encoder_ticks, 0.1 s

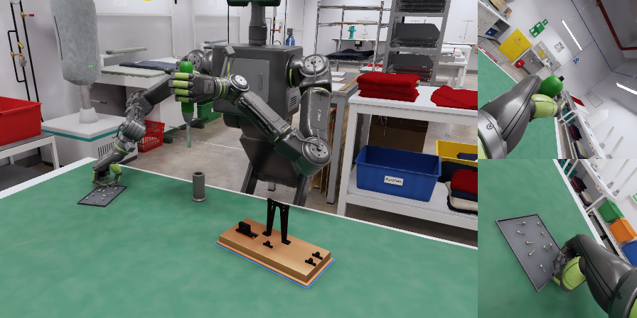R joints 14 57 -36 114 17 -85 87, 423 -370 -2, 1 0 -100, 71 -71 0, 0, tips 18 38 106, 19 52 107, 6 44 67, -10 41 59, -22 41 54. L joints 48 16 -54 128 163 65 -42, 483 -59 407, 49 -87 8, -86 -50 -14, 0, tips 35 -62 104, 20 -35 70, 5 -35 71, -9 -30 67, -21 -29 65. Torso joints 390. Base. Camera 1270 567 562, -83 -42 -36, -46 89 1
2211,2701,1640,3351,2236,1083,3042,0,18,38,106,19,52,107,6,44,67,-10,41,59,-22,41,54,2591,2235,1436,3500,3903,2791,1569,0,35,-62,104,20,-35,70,5,-35,71,-9,-30,67,-21,-29,65,390,0,0,2048

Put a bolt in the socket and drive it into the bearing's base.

2210,2699,1638,3348,2236,1085,3042,0,18,40,106,20,50,106,6,44,67,-10,41,59,-21,40,54,2595,2235,1437,3501,3910,2796,1564,0,35,-65,103,21,-44,57,5,-45,56,-10,-41,48,-21,-39,45,390,0,0,2048
